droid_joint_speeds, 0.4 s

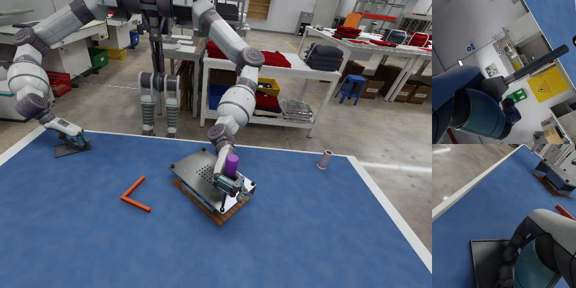R joints 43 54 -63 90 97 -56 -73, 542 -258 765, 0 -1 -100, 0 100 -1, 2, tips 24 43 133, 26 76 137, 9 54 93. L joints 63 47 -77 67 -48 -39 42, 927 527 1003, 65 76 -3, -76 65 -8, 0, tips 48 -74 129, 29 -47 85, 8 -47 83. Torso joints 567. Base. Camera 1327 405 1461, -80 2 -60, -5 99 10

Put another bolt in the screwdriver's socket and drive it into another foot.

[-0.01, 0.20, -0.02, 0.31, -0.24, 0.37, 0.77, 1.00, 0.000, 0.000, 0.000, 0.000, -0.006, -0.003, 0.000, 0.000, 0.000, 0.03, 0.00, -0.05, 0.00, 0.01, -0.01, 0.02, 1.00, 0.000, 0.000, 0.000, 0.000, 0.000, 0.000, 0.000, 0.000, 0.000, -0.001, 0.000, 0.000, 0.000]
